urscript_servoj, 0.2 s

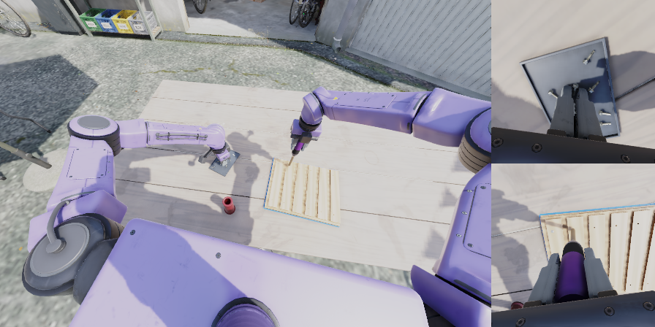R joints 116 18 46 86 102 72 25, 546 -102 936, 0 0 -100, 7 -100 0, 31. L joints 84 46 65 96 -80 -68 29, 495 216 776, 4 -3 -100, 67 74 0, 8. Torso joints 771. Base. Camera 115 15 1470, 49 11 -86, 22 -97 0
servoj([2.0308, 0.3075, 0.8098, 1.4933, 1.7824, 1.2503, 0.4442]) # right
rq_move(172) # right
servoj([1.4628, 0.8015, 1.1284, 1.6685, -1.3956, -1.1906, 0.5148]) # left
rq_move(234) # left
set_torso([0.771])
set_base([0.000, 0.000, 0.0000])

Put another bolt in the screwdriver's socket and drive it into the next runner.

servoj([2.0313, 0.3075, 0.8102, 1.4923, 1.7823, 1.2513, 0.4430]) # right
rq_move(199) # right
servoj([1.4567, 0.8013, 1.1327, 1.6649, -1.3995, -1.1889, 0.5131]) # left
rq_move(231) # left
set_base([0.000, 0.000, -0.0001])
